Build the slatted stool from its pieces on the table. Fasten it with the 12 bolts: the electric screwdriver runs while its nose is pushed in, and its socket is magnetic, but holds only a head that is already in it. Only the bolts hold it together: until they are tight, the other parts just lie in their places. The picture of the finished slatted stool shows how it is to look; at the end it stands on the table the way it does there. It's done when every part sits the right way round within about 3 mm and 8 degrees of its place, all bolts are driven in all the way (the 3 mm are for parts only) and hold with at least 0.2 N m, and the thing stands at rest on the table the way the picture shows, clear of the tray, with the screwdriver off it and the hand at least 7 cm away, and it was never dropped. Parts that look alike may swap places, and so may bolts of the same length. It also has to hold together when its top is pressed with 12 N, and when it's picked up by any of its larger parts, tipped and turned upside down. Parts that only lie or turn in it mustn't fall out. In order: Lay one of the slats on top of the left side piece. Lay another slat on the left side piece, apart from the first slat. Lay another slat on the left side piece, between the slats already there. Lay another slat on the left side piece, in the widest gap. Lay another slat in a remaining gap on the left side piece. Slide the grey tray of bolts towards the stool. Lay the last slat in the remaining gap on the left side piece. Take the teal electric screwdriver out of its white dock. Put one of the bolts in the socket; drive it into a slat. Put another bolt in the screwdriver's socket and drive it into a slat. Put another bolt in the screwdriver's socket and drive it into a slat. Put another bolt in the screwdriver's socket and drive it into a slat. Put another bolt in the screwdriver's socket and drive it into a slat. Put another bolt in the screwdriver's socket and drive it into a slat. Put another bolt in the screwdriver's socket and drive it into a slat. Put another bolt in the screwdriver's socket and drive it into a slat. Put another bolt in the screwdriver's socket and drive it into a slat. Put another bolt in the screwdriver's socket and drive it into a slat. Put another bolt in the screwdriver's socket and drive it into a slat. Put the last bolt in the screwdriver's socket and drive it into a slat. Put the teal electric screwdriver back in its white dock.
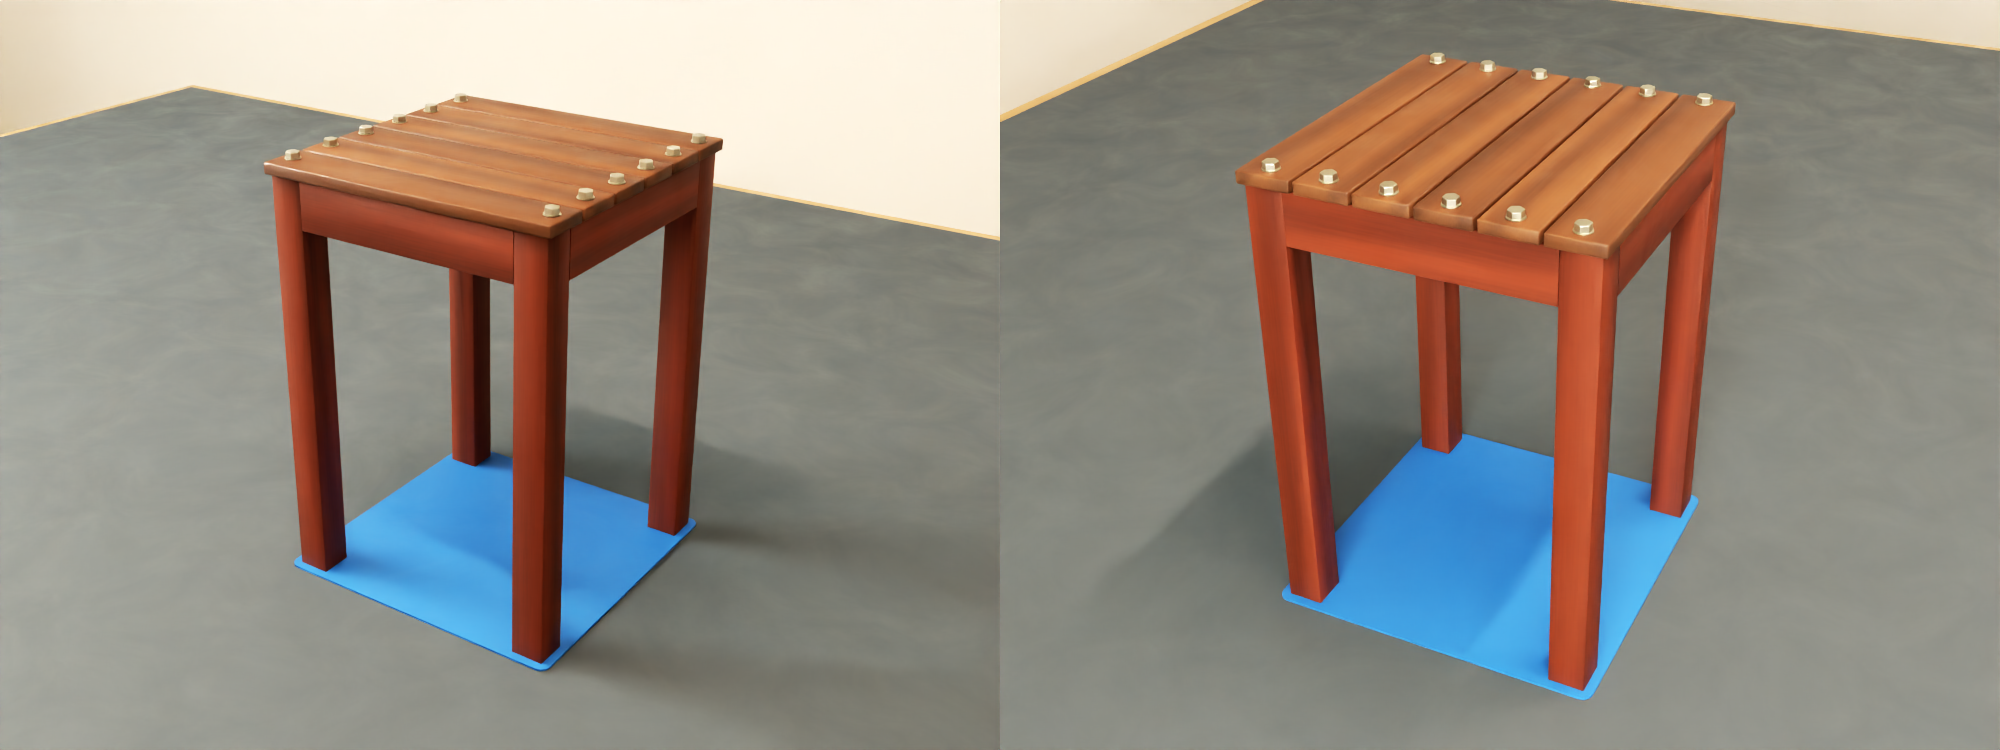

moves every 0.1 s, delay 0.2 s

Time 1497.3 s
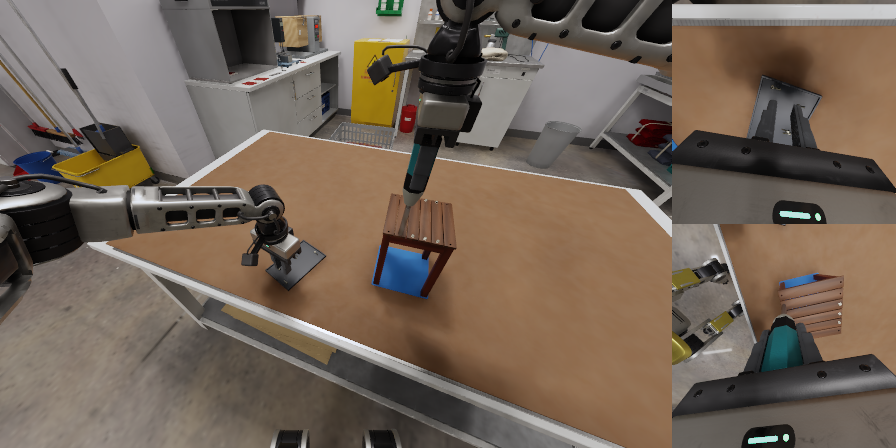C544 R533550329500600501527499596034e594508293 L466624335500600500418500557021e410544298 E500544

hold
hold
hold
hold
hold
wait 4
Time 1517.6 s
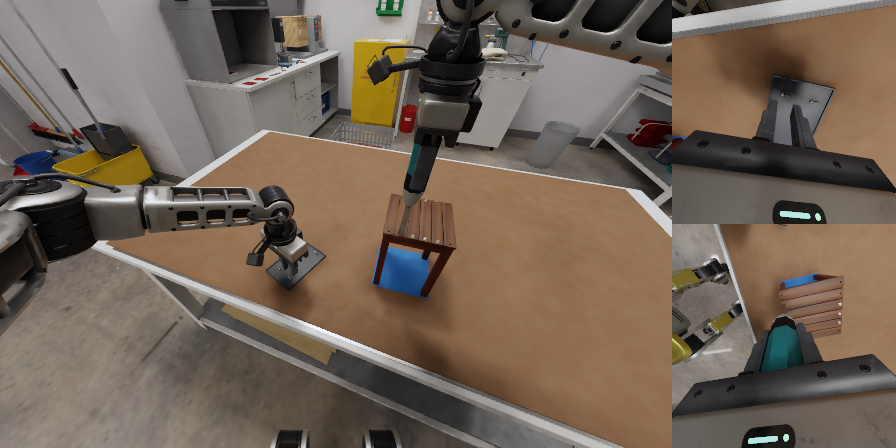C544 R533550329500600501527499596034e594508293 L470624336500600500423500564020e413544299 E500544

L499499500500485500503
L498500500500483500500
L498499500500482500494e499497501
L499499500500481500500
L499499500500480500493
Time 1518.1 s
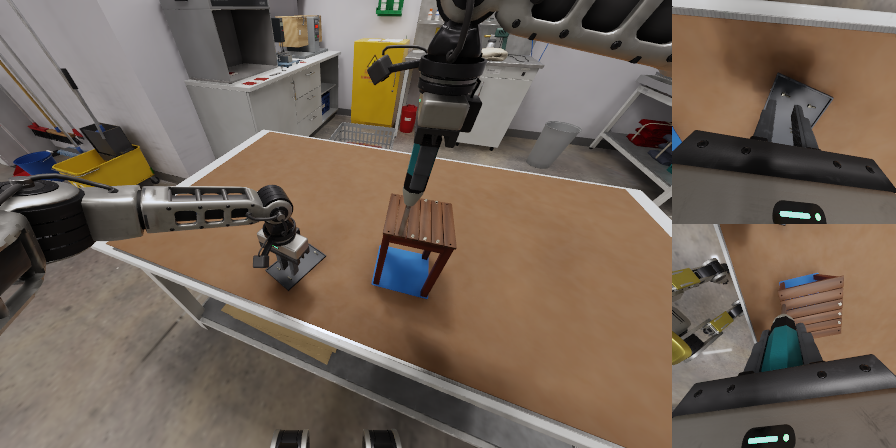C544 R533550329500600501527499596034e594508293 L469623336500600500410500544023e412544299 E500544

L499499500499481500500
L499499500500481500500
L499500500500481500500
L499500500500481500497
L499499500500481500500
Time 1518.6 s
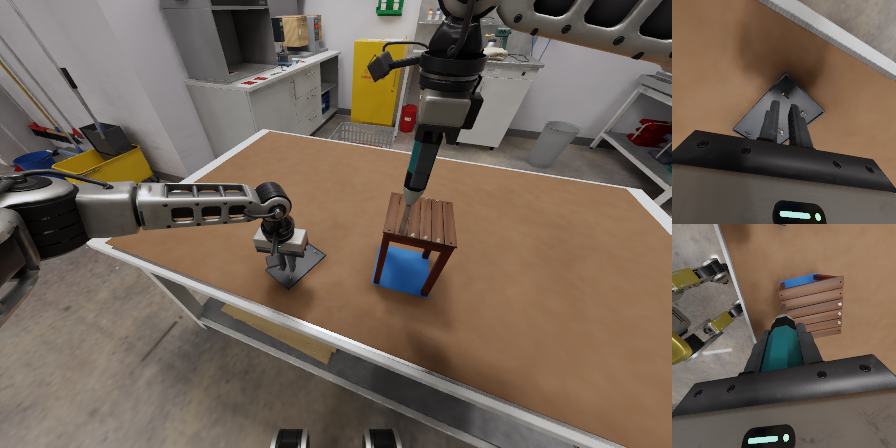C544 R533549329500600501527499596034e594507293 L469622336500600500400500509014e411543299 E500544

L499499500500481500500
L498500500500481500500
L498500500500481500500
L499499500500481500500
L500499500500481500503
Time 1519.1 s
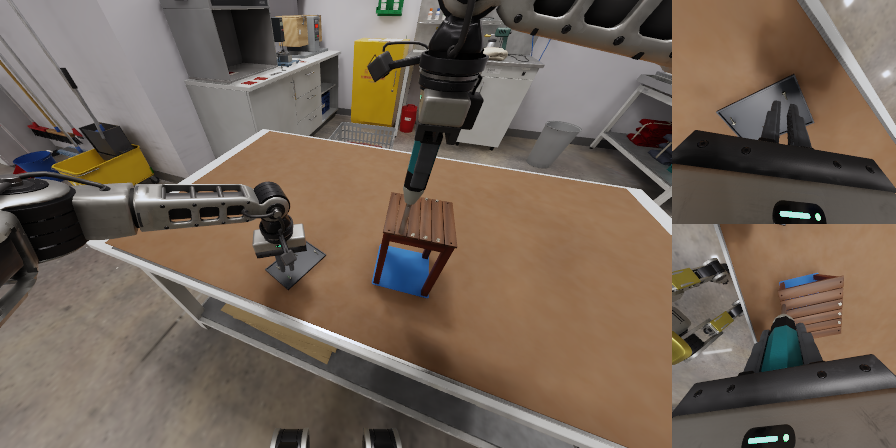C544 R533549329500600501527499596034e594507293 L468621336500600500404500473011e411544298 E500544

L499499500500481500500
L499499500500481500496
L499499501500481500500
L499499500500482500500
L499501500500483500500
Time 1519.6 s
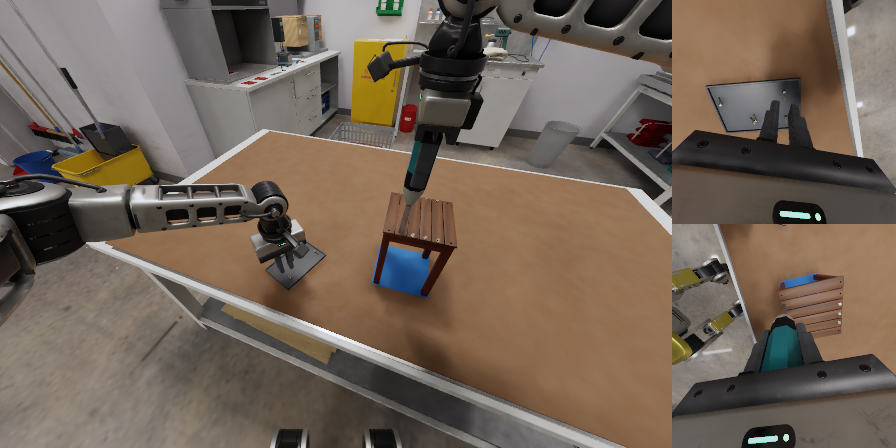C544 R533549329500600501527499596034e594507293 L468621336500600500419500441010e410544298 E500544

L499504500500487500500
L499506500500491500500
L499508500500494500500
L499510501
L500511501
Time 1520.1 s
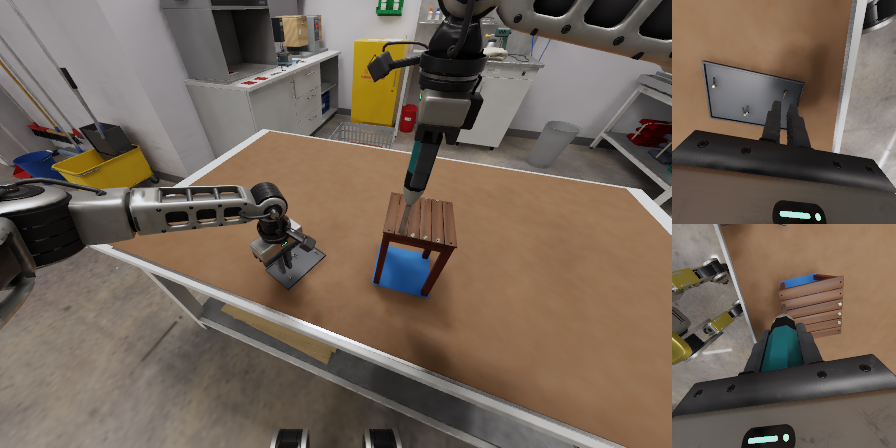C544 R533549329500600501527499596034e594507293 L467622335500600500436500423010e410546297 E500544

L501509500
L500506499
hold
L500501500
hold
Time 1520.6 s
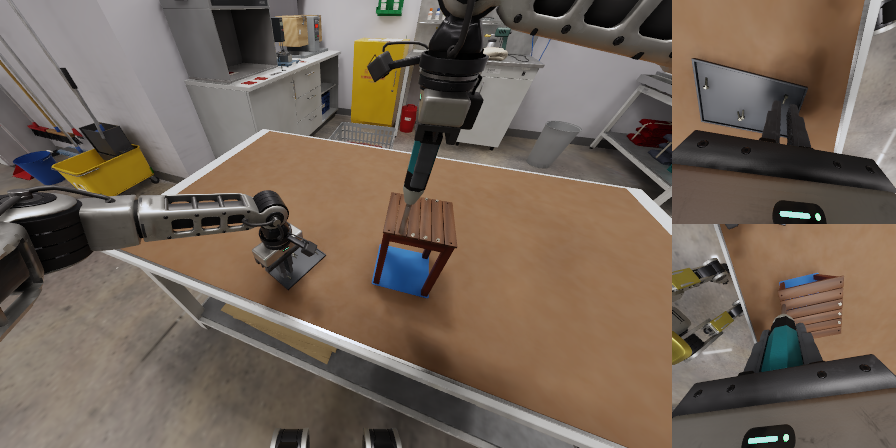C544 R533549329500600501527499596034e594507293 L467626335500600500437500422010e410548297 E500544

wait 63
L500501500500501500500
L500506501500504500500
L500512501500507500500
L501512501500507500500
L500507501500504500500
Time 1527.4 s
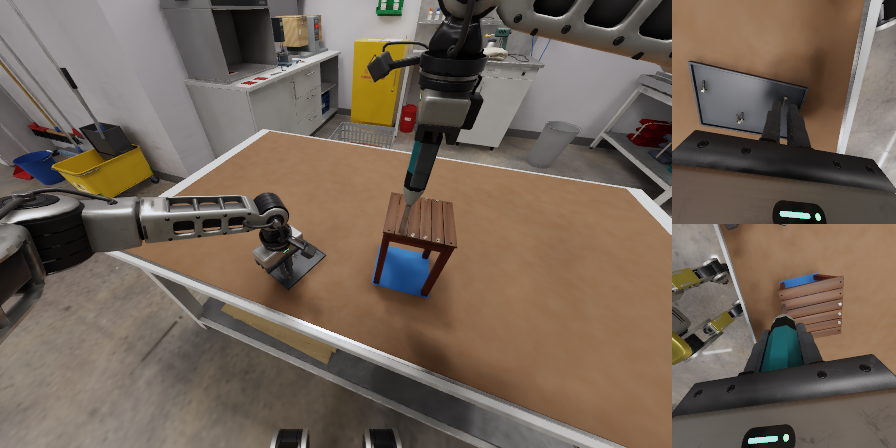C544 R533549329500600501527499596034e594507293 L467629336500600500433500426010e411549297 E500544

hold
hold
hold
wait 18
L500501500500500500490
hold
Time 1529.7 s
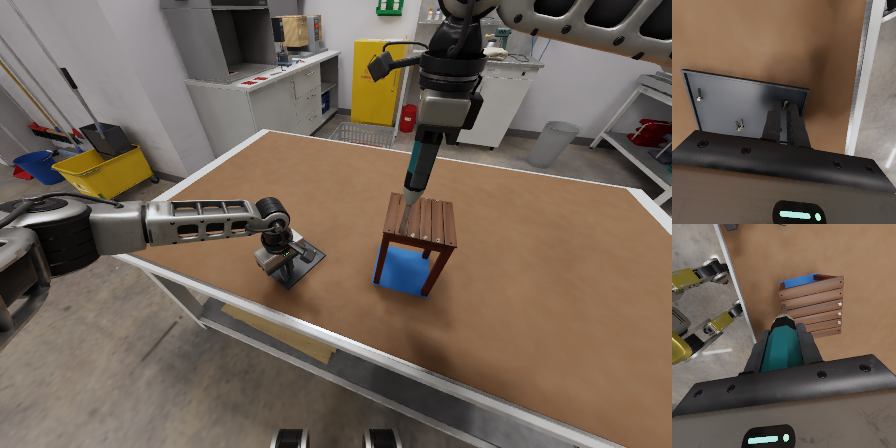C544 R533549329500600501527499596034e594507293 L467630336500600500431500428010e412550297 E500544

hold
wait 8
L500499500
L500497500
L500494501
L501492501
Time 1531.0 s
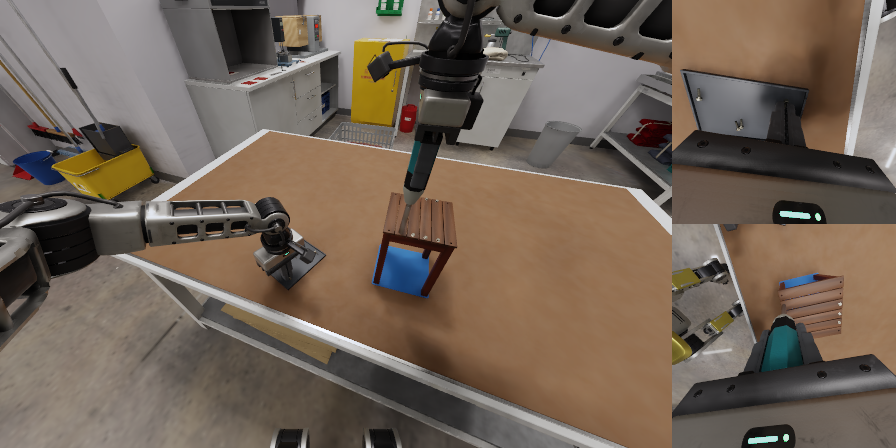C544 R533549329500600501527499596034e594507293 L467630336500600500431500428002e411549297 E500544

L502489500499500499500
L504487500498499497500
L509484500496498494500
L514482500494497491500
L519480500493496488500
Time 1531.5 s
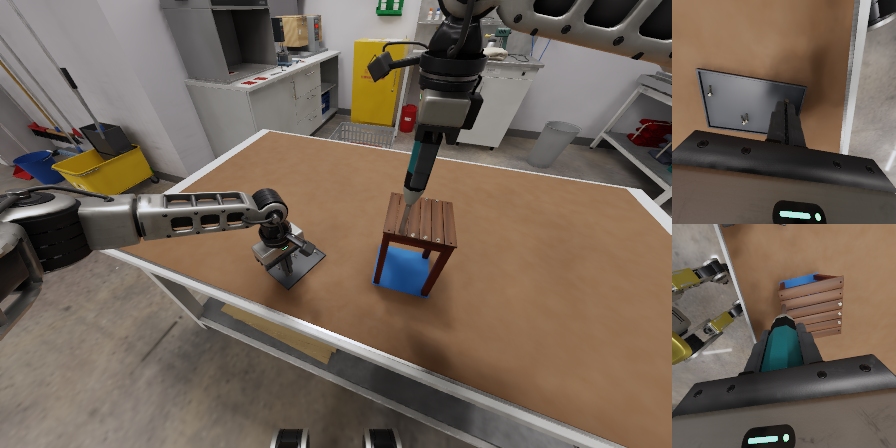C544 R533549329500600501527499596034e594507293 L469623336505600497432501427002e410547297 E500544

L524479500491495485500
L526478500490495484500
L526478501491495484500
L526478501491495484500
L526478501490495483500
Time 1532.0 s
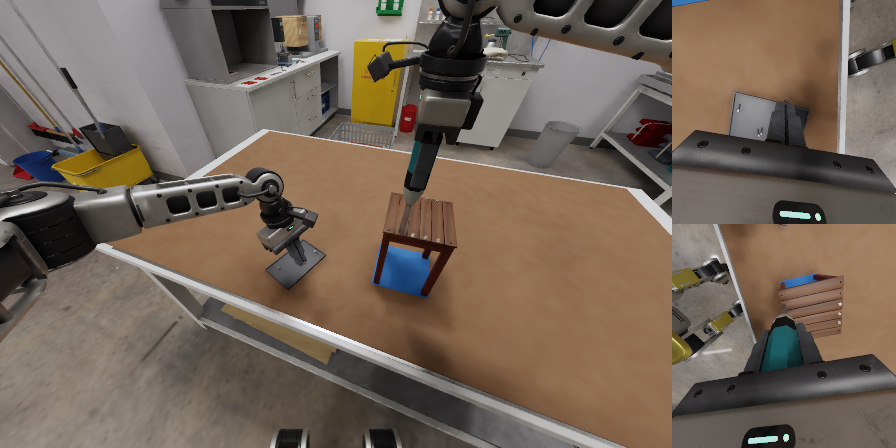C544 R533549329500600501527499596034e594507293 L481612336531594483439506421002e411548298 E500544

L525478501490495483500
L524477501491495484500
L524476501491495484500
L525476502490494484500
L525476502490494484500
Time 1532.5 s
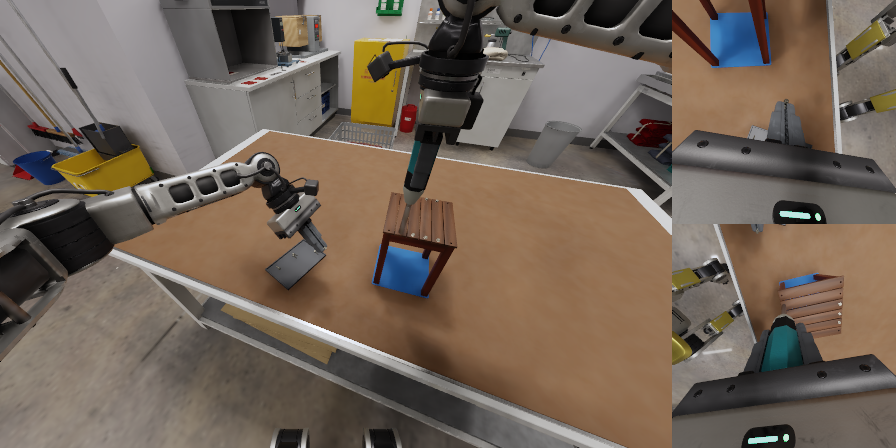C544 R533549329500600501527499596034e594507293 L495599336559576472449508414002e414551298 E500544

L526476501491495484500
L526475502491495484500
L525476503490495483500
L524476503490494483500
L523477503491494484500
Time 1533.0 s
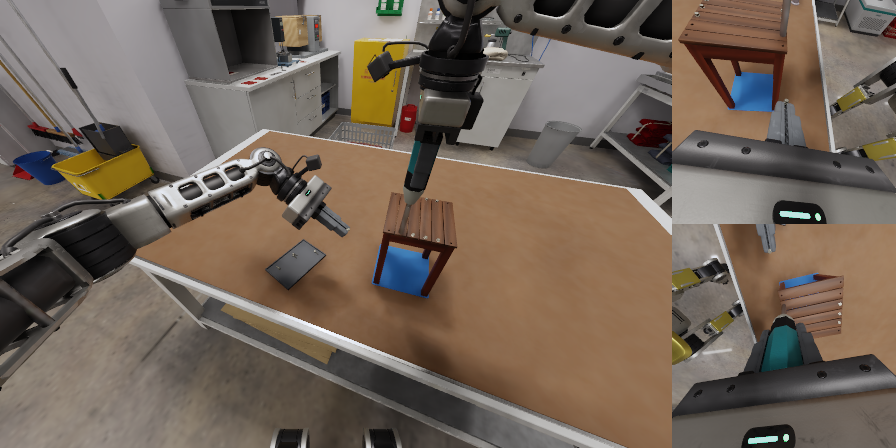C544 R533549329500600501527499596034e594507293 L509585337583546468462505408002e419557298 E500544

L524478502492495485500
L525482501492496487500
L525490499493497490500
L524497497496497492500
L521504497498498496500
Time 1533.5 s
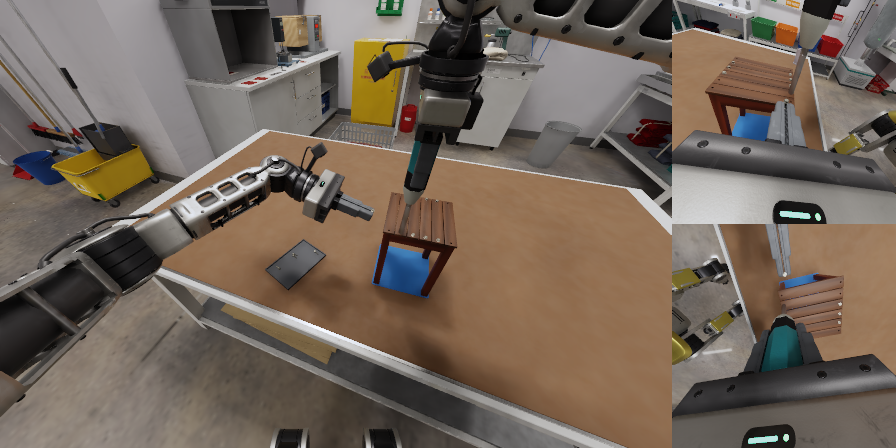C544 R533549329500600501527499596034e594507293 L521576337593522470469500405002e426563297 E500544

L516507497
L509507498500500500500
L504506499
L501505500
L500504500
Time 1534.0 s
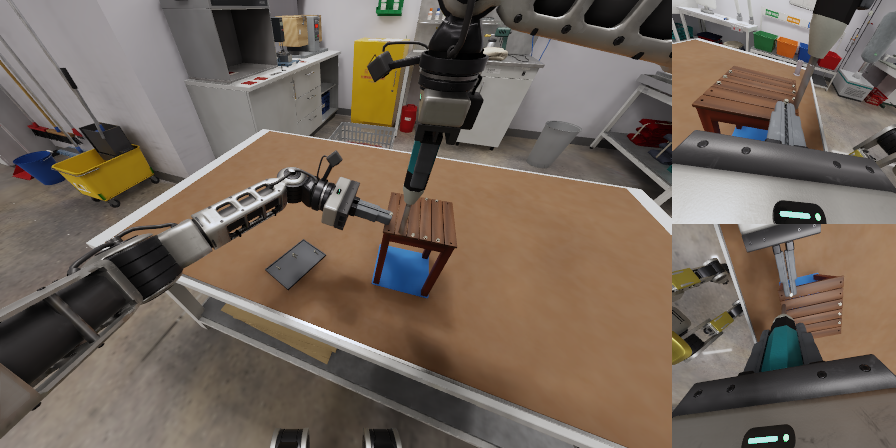C544 R533549329500600501527499596034e594507293 L528578336594518471471500404002e430566297 E500544

L500503500
L500503500
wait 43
R501503500
R501501500
R501500500
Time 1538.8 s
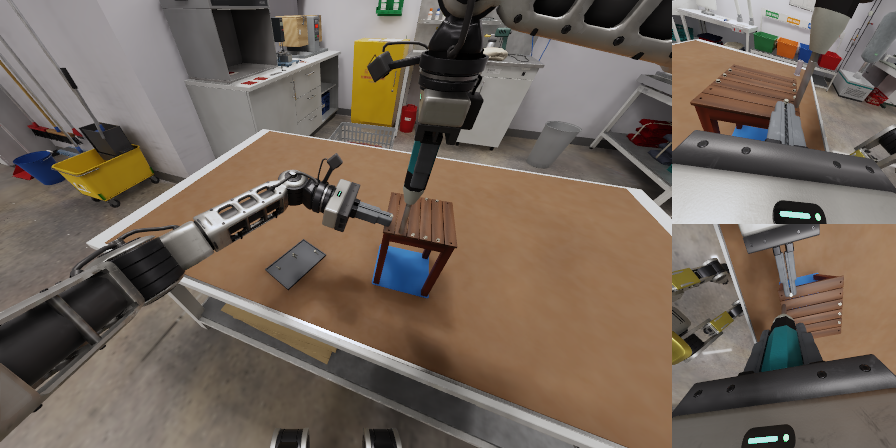C544 R533549329500600501527499596034e594507293 L528579336594517471471500404002e430567297 E500544

R501499500
R501497500
R501494500
R500488501
R497482505
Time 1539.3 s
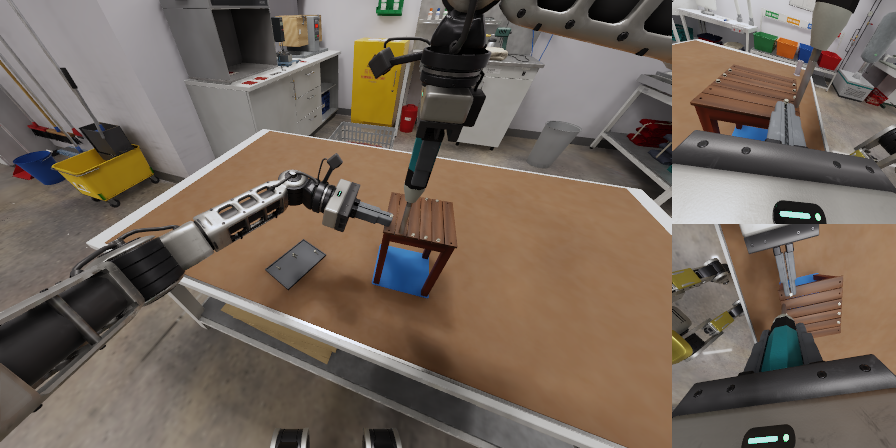C544 R533548329500600501527499596034e594507293 L528579336594517471471500404002e430567297 E500544

R493481509
R491483512
R491487512499500500500
R493494510
R495500508
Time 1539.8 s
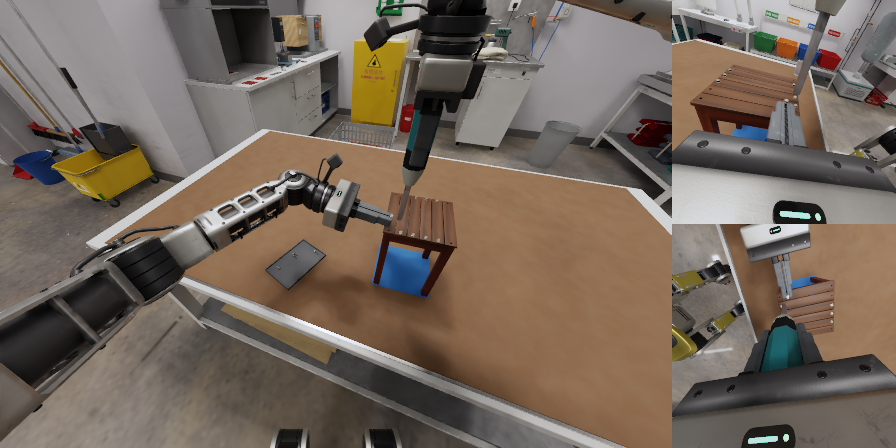C544 R530540333500600501527499596034e587503295 L528579336594517471471500404002e430567297 E500544

R498502504
R499502501
R500502500
R500502500
hold
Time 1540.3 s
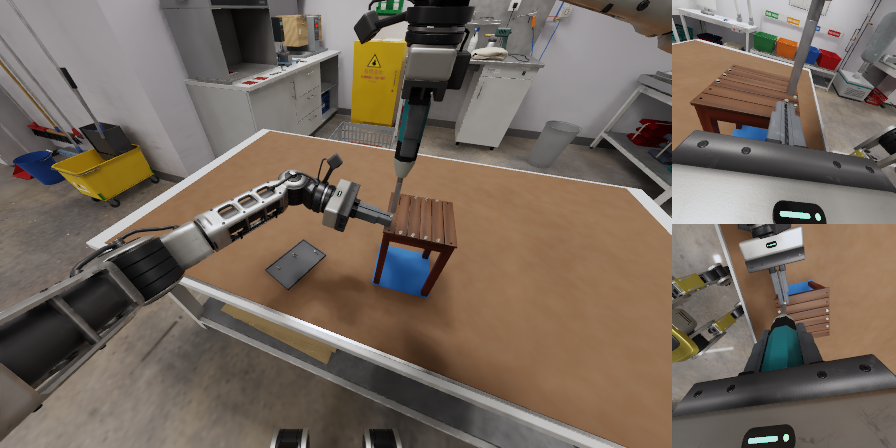C544 R528540336500600500527500596034e585503296 L528579336594517471471500404002e430567297 E500544

hold
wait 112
R500499501
R499501502
R499502502499500499500
R500502501
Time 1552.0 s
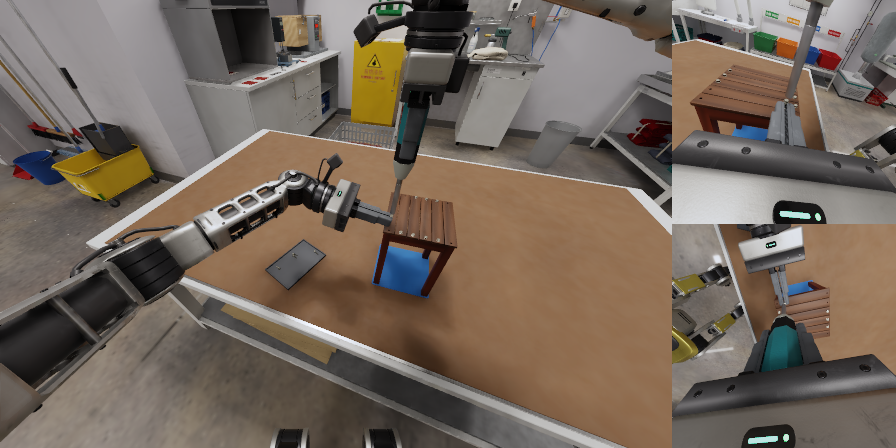C544 R528541336500600500527500596034e585504296 L528579336594517471471500404002e430567297 E500544

hold
R500499500
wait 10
R500500500
R500503500
R500505500
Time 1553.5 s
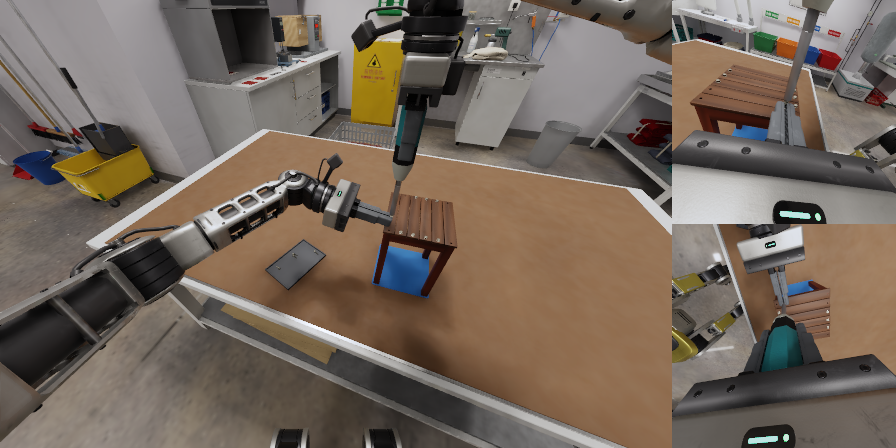C544 R528542336501600499527501596034e585504297 L528579336594517471471500404002e430567297 E500544

R500506500
R500508500
hold
hold
hold
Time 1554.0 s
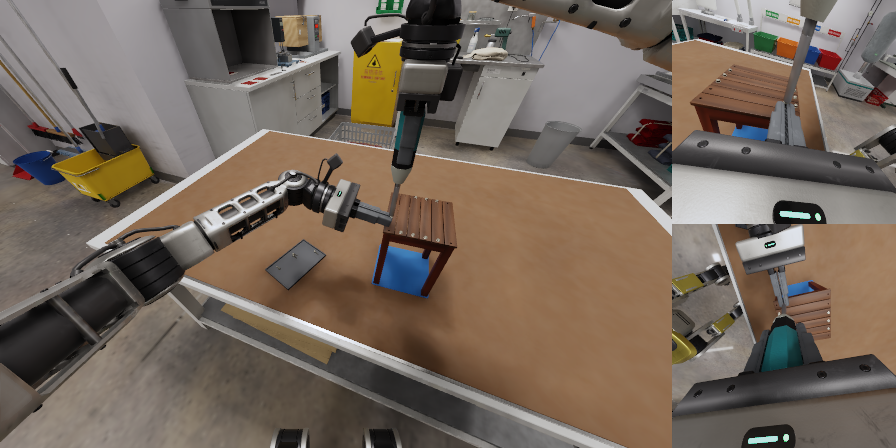C544 R528543336501600500527500596034e585505297 L528579336594517471471500404002e430567297 E500544

hold
hold
R500502500
R500500500
R500499500
hold
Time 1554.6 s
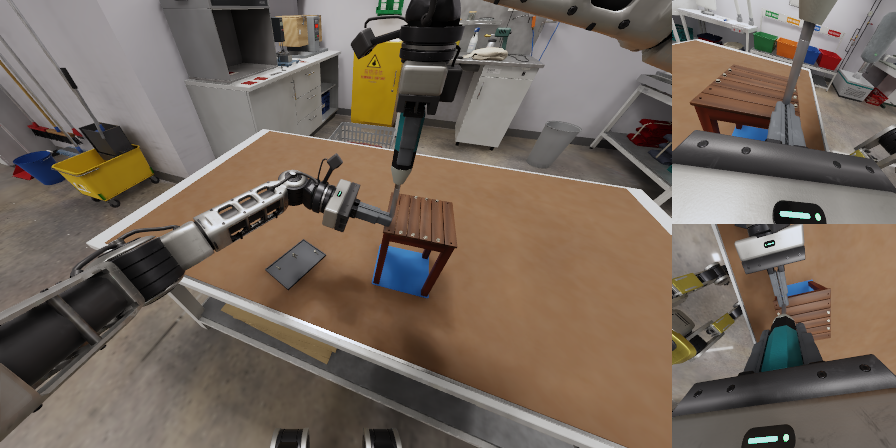C544 R528543336501600499527500596034e585505297 L528579336594517471471500404001e430567297 E500544

R500500500
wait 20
L500503500500500501514
L500503500500500501508
hold
hold
hold
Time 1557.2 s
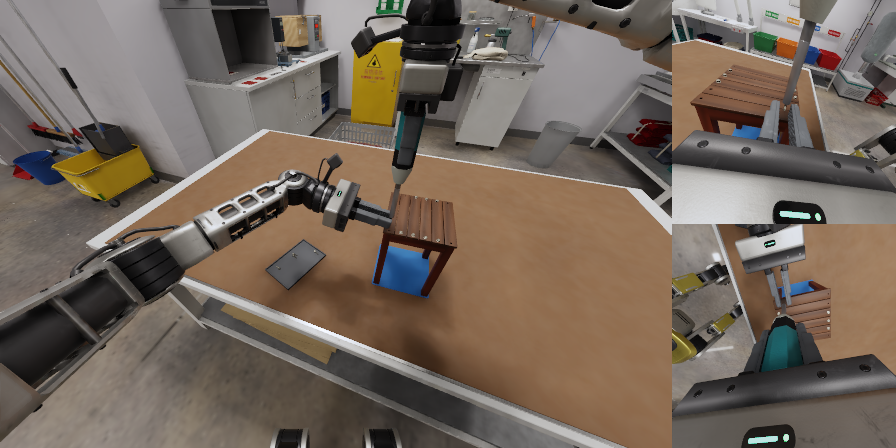C544 R528543336501600499527500596034e585505297 L528579336594517471470500404009e430567297 E500544

hold
R500498500
R500496500
R500494500
R500492500
R500491500e498493498
R501491502
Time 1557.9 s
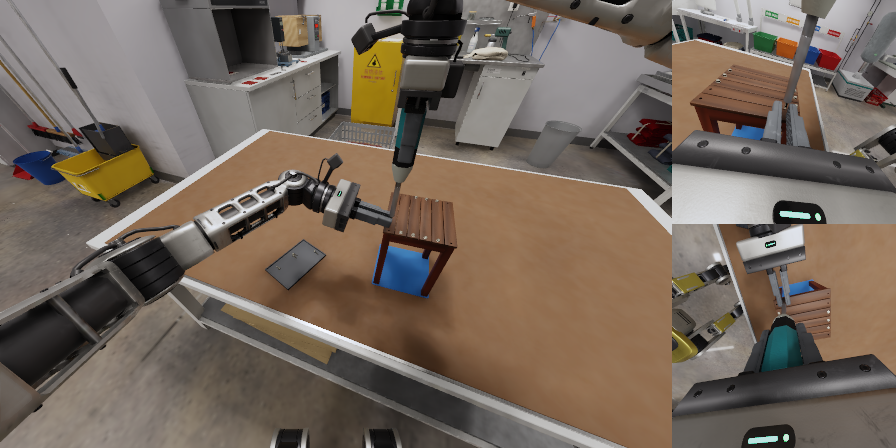C544 R528541336501600499527501596034e585504297 L529579336594517471471500404008e430567297 E500544

R503492505e498491497
R507494511
R511495519
R516498526
R520500532501500500500
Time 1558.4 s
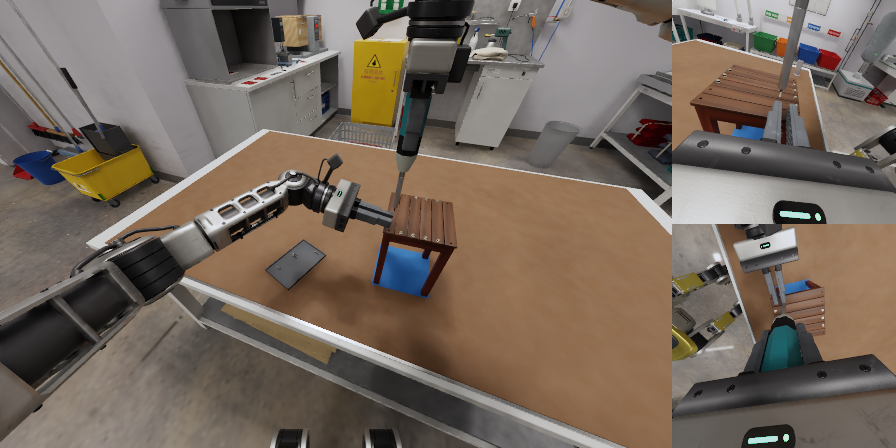C544 R531538342501600499527501596034e583501296 L529579336594517471471500404008e430567297 E500544

R521501533
R520502532
R517503526
R512503519
R507503511501500500500
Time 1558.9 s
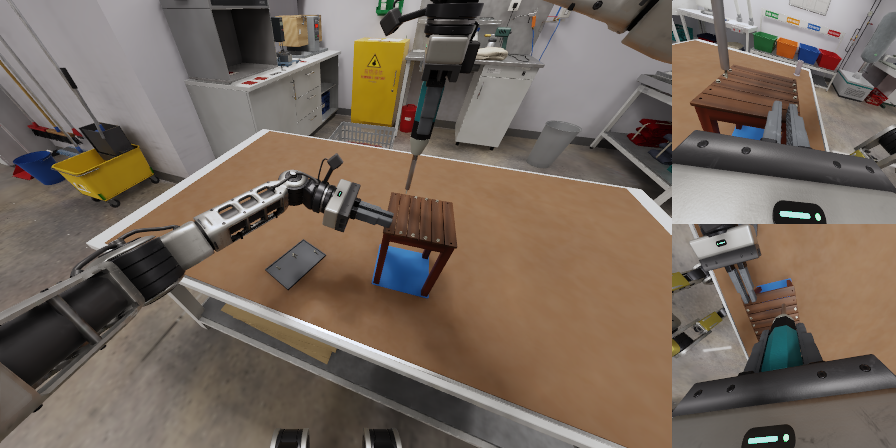C544 R541539357501600499527501596034e578504299 L529579336594517471471500404008e430567297 E500544

R502503505
R501501502
hold
hold
hold
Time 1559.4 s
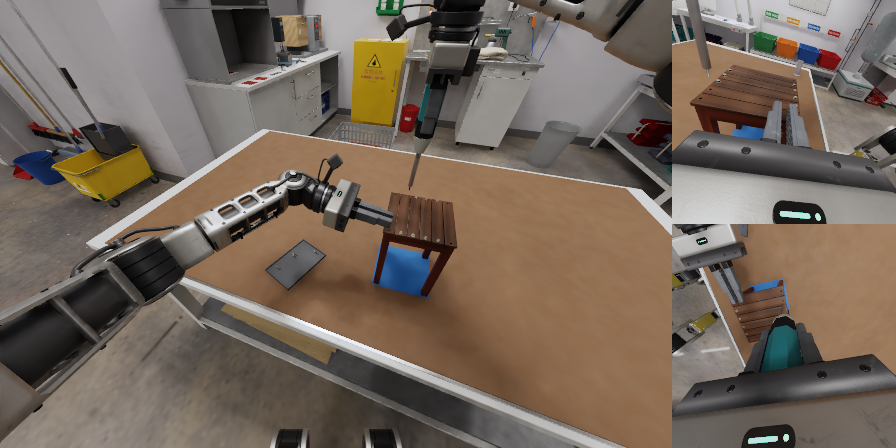C544 R543541360501600500527500596034e577505300 L529579336594517471471500404008e430567297 E500544

hold
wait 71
L499501500
L499499500
L499496500
L500493500500500500500
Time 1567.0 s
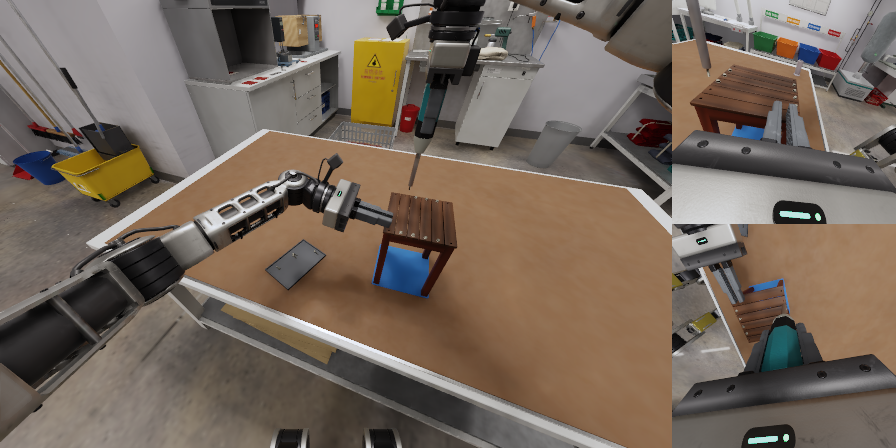C544 R543541360501600500527500596034e577505300 L528579336594518471471500404008e430567297 E500544

R499499500 L499494500
R499500500 L497496501
R499502500 L494496502
R499503500 L492495502
R498504500 L488496502
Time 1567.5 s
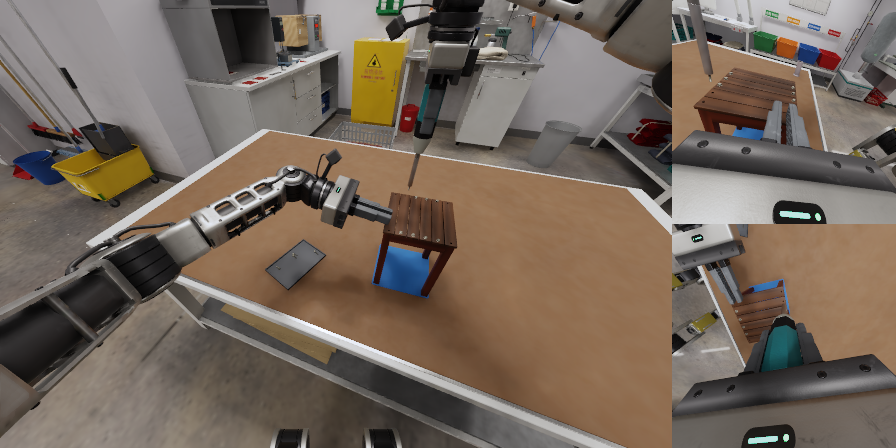C544 R542541360501600500527500596034e577505300 L527576336594518471471500404008e429565297 E500544

R498504500 L484498504501500502500e490492501
R499503500 L482502504503501505500
R500502500 L480508503504502508500
R500502499 L477514502506504511500
L474519502508504514500
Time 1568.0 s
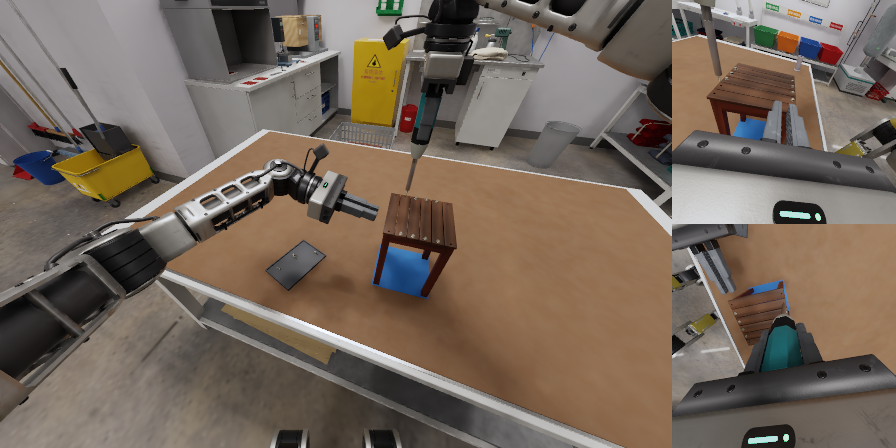C544 R542545360501600500527500596034e578506300 L517578338592527470469502405008e424562297 E500544

L473522502509504516500
R500499500 L471523502509505517500
L470522502509505517500
L470523502509505517500
R499499499 L470523502509504517500
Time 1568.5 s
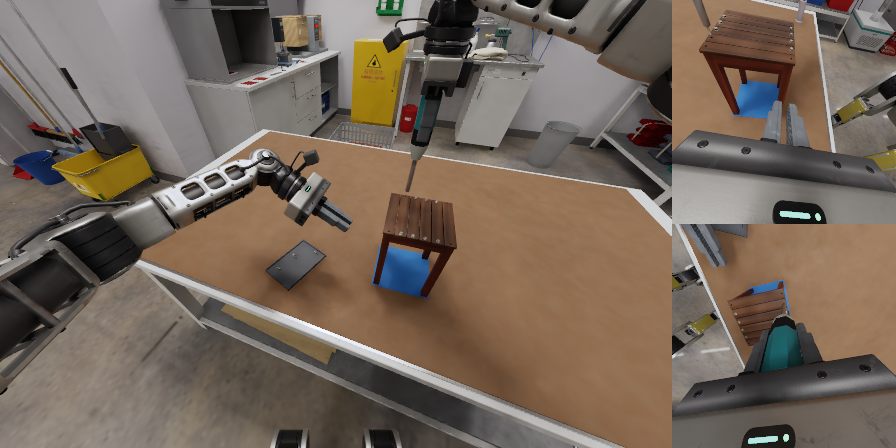C544 R542545360501600500527500596034e578506300 L504588339578555470460506408008e418555298 E500544

L470522503509504517503
L470522503509505516503
L471523502509505516497
L470523502509504517500
L470521503509504517500
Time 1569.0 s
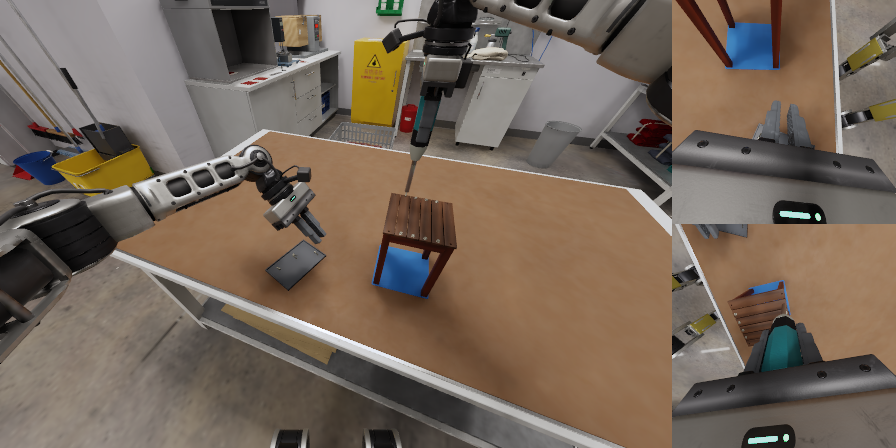C544 R542545360501600500527500596034e578507300 L488601341555580476451508413006e413550298 E500544

L470520503509505517500
L469520502509505517500
L469520502509504517500
L469520502509504517500
L470518503508504516500
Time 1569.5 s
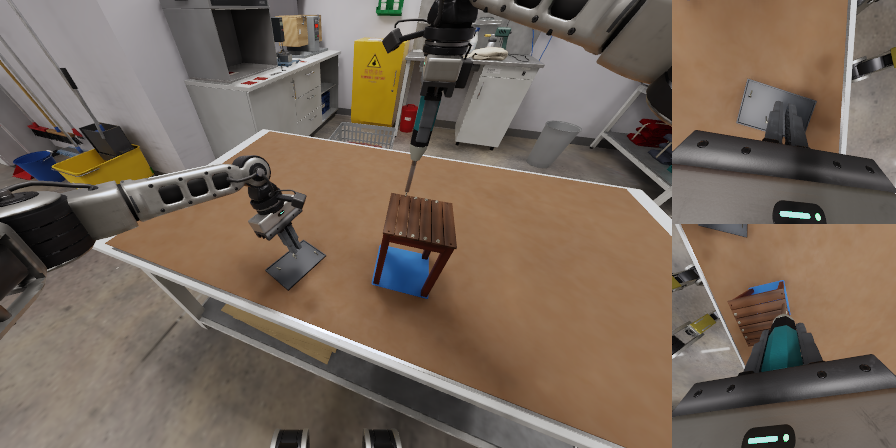C544 R542545360501600500527500596034e578506300 L471612342526596487442505419006e409547297 E500544

L473517503507504514500e497494500
L479517502506503511500
L485516502505502508500
L492515500503501505500
L498513500501501503500
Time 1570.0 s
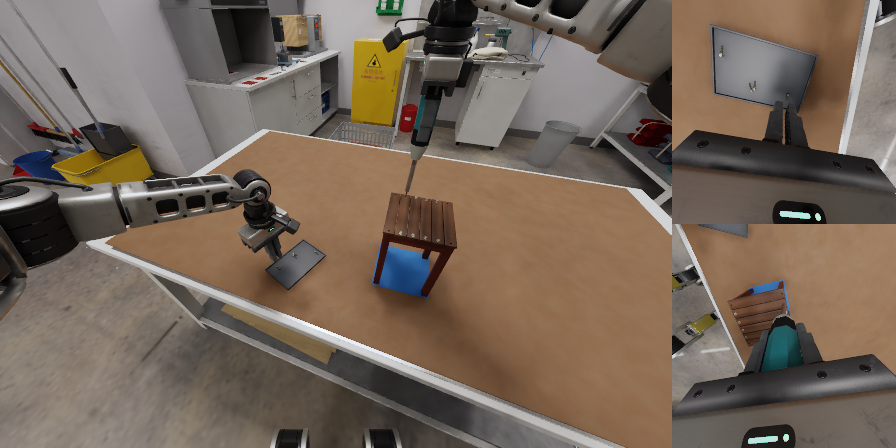C544 R542545360501600500527500596034e578506300 L458621344502600499436501423006e407545296 E500544

L500510500
L500508500500500500500
L500505499
hold
L500500500
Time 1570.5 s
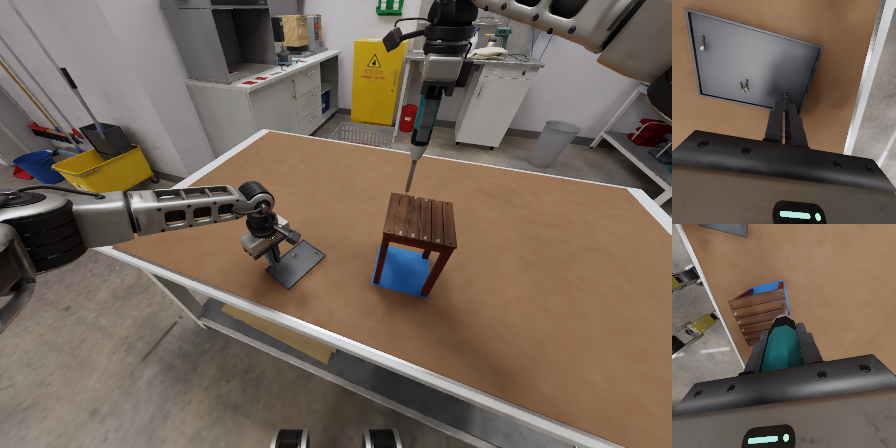C544 R542545360501600500527500596034e578506300 L458627343500600500436500423006e409547296 E500544

hold
hold
hold
hold
hold
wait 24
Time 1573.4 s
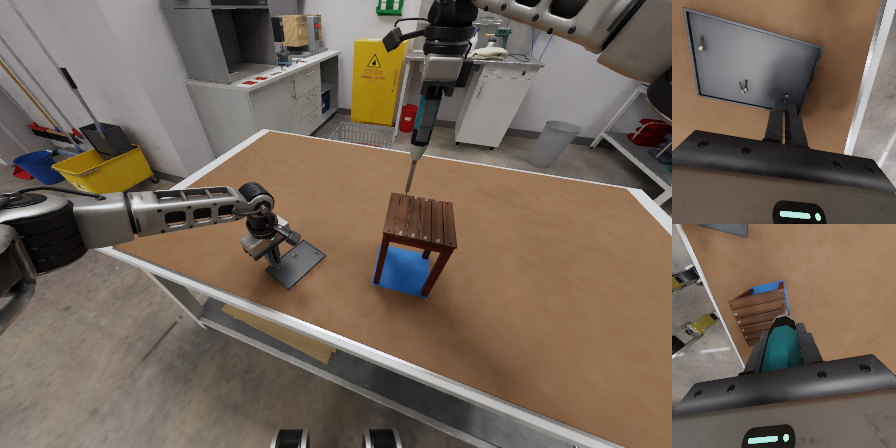C544 R542545360501600500527500596034e578506300 L458627344500600500436500423006e409547296 E500544

hold
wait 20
R500499500
R500500500
hold
R500500500
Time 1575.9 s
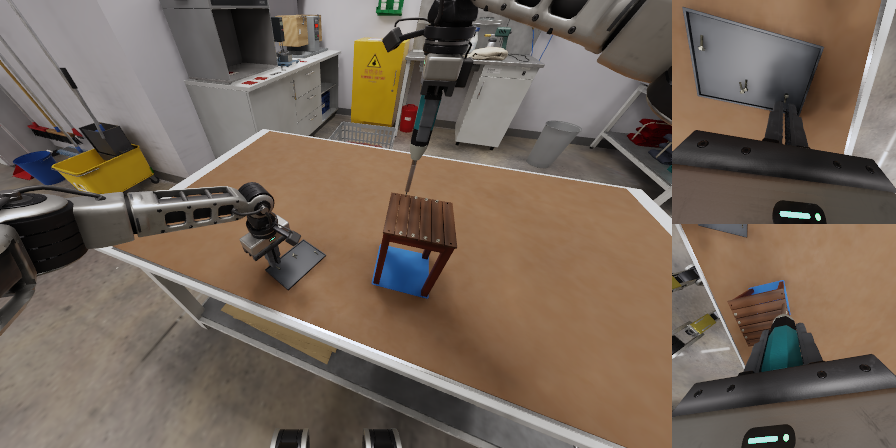C544 R542545360501600500527500596034e578506300 L458627344500600500436500423006e409547296 E500544

hold
hold
hold
hold
hold
hold
hold
hold
hold
hold
hold
hold
hold
hold
hold
hold
hold
R500498499
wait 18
R500501500
R500503500
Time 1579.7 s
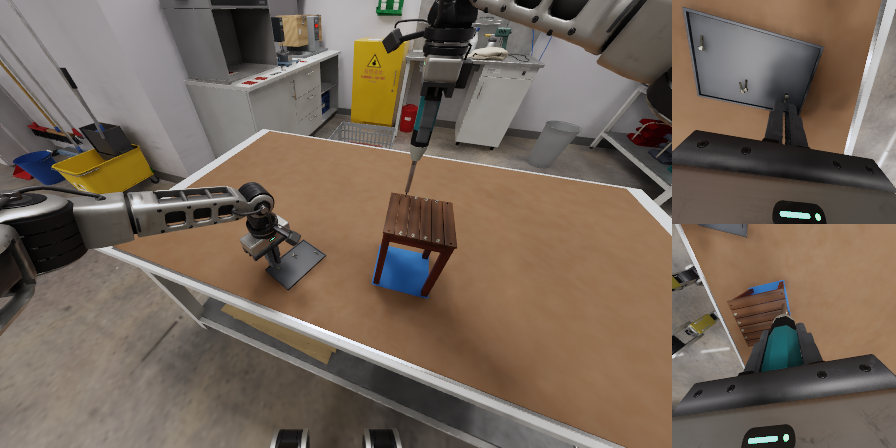C544 R542545360501600500527500596034e578507300 L458627344500600500436500423006e409547296 E500544

R500503500
hold
hold
hold
hold
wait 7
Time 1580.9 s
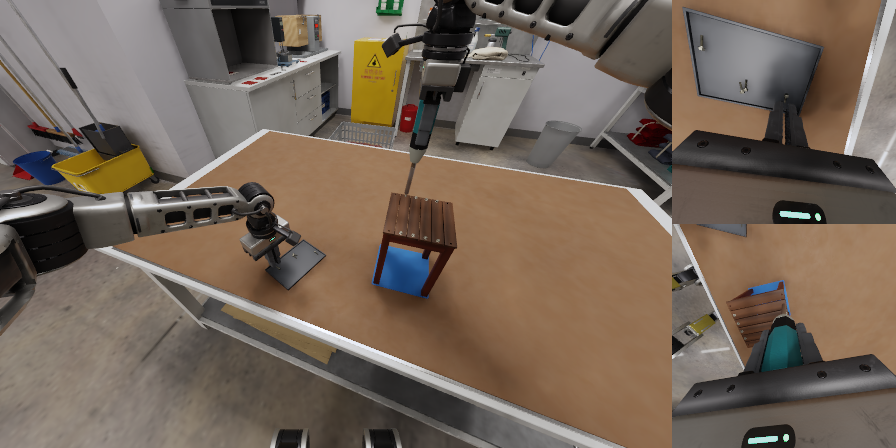C544 R542546360501600500527500596034e578507300 L458627344500600500436500423006e409547296 E500544

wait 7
R500499499
hold
R500499498501500500500
hold
hold
hold
hold
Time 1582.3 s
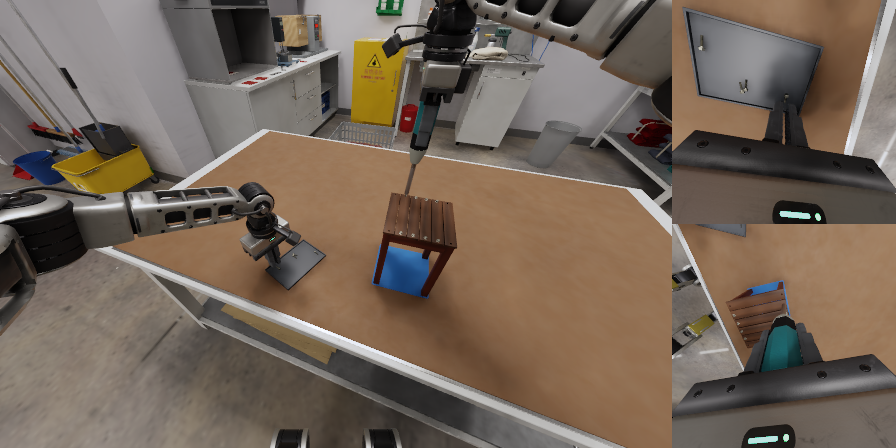C544 R542547360501600501527499596034e580507300 L458627344500600500436500423006e409547296 E500544

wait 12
R500499500
R500503500
R500507500
R500506499
hold
R500504500
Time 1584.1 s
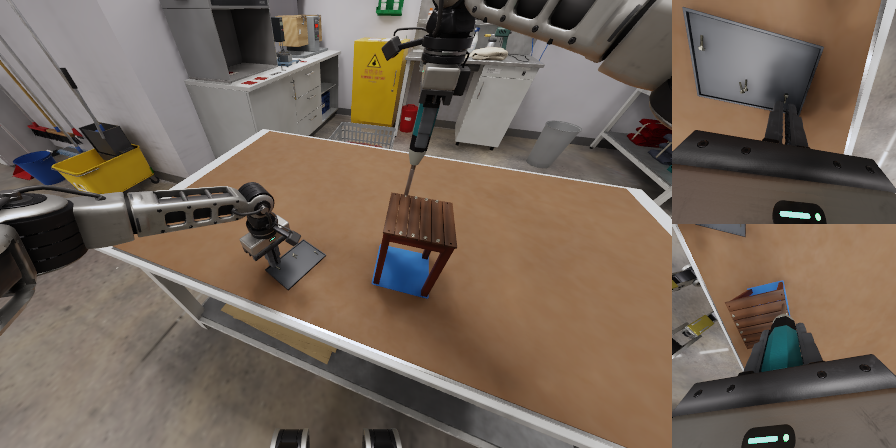C544 R542548360501600501527498596034e580508300 L458627343500600500436500423006e409547296 E500544

hold
hold
hold
hold
hold
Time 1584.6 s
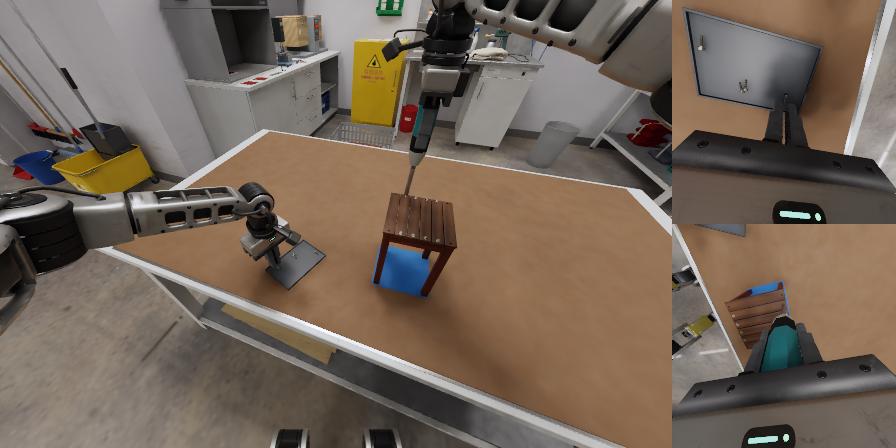C544 R542548360501600501527498596034e580508300 L458627344500600500436500423006e409547297 E500544

hold
hold
hold
hold
hold
